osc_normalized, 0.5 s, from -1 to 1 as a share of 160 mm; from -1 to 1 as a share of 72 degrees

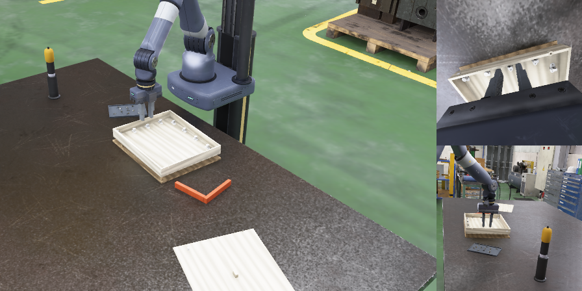R 475 179 73, 0 0 -100, -100 5 0, 28. Base. Camera 1515 1593 1062, -60 -59 -54, -73 68 5

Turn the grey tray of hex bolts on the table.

[-0.074, -0.588, 0.249, 0.003, -0.002, 0.212, -0.73, 0.000, 0.000, 0.000]
